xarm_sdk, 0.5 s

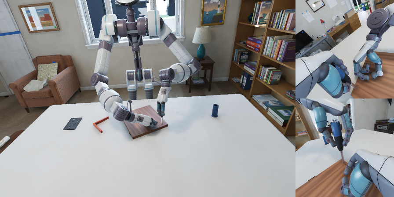R 611 128 28, -56 33 -76, 50 86 0, 0, tips 24 44 133, 27 73 135, 9 55 93. L 624 211 133, 1 -1 -100, -98 18 -1, 21, tips 23 -36 153, 34 -79 154, 9 -76 154. Base. Camera 1546 199 760, -87 -7 -49, -4 100 -9
right.set_servo_cartesian([611.3, 127.9, 28.1, 179.9, -40.2, 149.8])
right.set_gripper_position(0)
right.move_thumb(24.4, 43.8, 133.4)
right.move_index(27.4, 73.0, 135.1)
right.move_middle(8.8, 54.5, 92.6)
left.set_servo_cartesian([624.3, 210.7, 133.4, -179.3, -0.7, -100.2])
left.set_gripper_position(150)
left.move_thumb(22.5, -36.4, 152.6)
left.move_index(34.0, -79.3, 154.3)
left.move_middle(9.4, -76.5, 153.9)
base.move(0.0, 0.0, 0.0)

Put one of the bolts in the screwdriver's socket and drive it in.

right.set_servo_cartesian([611.6, 127.9, 28.0, 180.0, -40.3, 149.7])
right.move_thumb(24.5, 43.7, 133.3)
right.move_index(27.4, 73.1, 135.1)
right.move_middle(8.0, 54.0, 92.2)
left.set_servo_cartesian([623.6, 210.4, 127.8, -179.6, -0.7, -100.2])
left.set_gripper_position(43)
left.move_thumb(24.6, -67.4, 141.7)
left.move_index(30.8, -59.5, 147.1)
left.move_middle(8.9, -65.6, 149.7)
